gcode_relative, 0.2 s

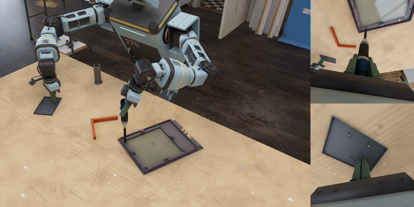R 597 -185 15, 0 0 -100, -29 -96 0, 2. L 610 309 197, 27 -33 -90, 77 64 0, 30. Base. Camera 1368 994 989, -66 -46 -59, -59 81 4

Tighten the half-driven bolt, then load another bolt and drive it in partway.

T1 G91 G1 X0.0 Y0.0 Z0.0 A0.0 B0.0 C0.0 S0.1
T2 G91 G1 X0.0 Y0.3 Z-3.4 A0.0 B0.0 C0.0 S0.1
